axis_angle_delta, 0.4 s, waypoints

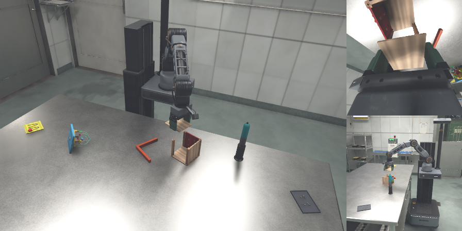R 294 -482 185, 0 -1 -100, -40 -92 1, 87. Base. Camera 579 -1441 872, -27 80 -54, 94 35 5

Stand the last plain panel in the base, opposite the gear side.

position: 5.5 -1.2 -3.9; rotation: -0.03 -0.11 0.99 3.4; gripper: 7.7
base: 0.0 0.0 0.0
